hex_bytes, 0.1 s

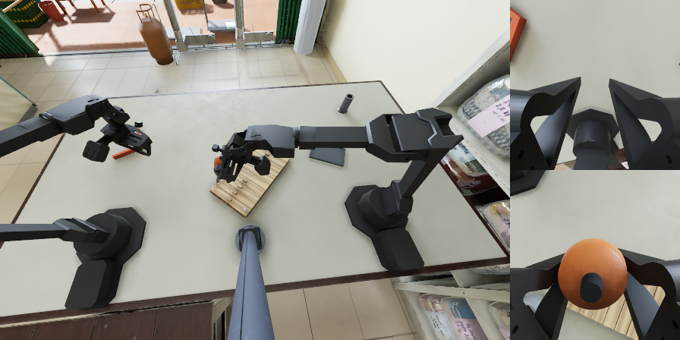R -114 497 297, -54 84 10, 18 0 98, 38. L -385 502 360, 0 100 1, 92 1 -39, 34. Head -6 60. Camera 652, 0 87 50, 100 0 0

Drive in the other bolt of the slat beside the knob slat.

7E78008138008008007FB8008008008008008007E5800800
